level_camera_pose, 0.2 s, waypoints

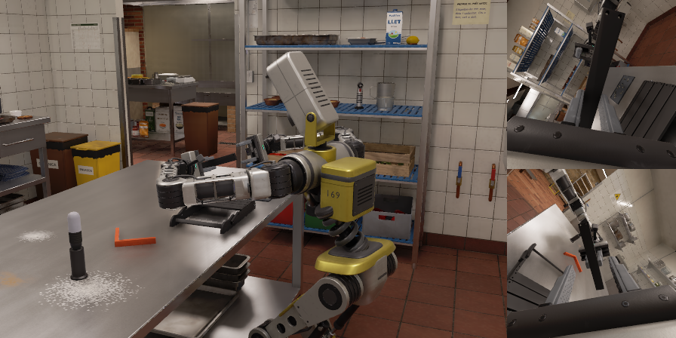R -46 421 1946, -60 0 -80, -27 -94 20, 56. L -160 443 1873, 61 5 79, 23 94 -24, 25. Base. Camera 653, 0 24 97, 100 1 0
R489605736440500420473406520056 L460611718561505579523594476025 B500500500

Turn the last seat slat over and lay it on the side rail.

R489606736440500420473406520056 L461610721561500579527594479020
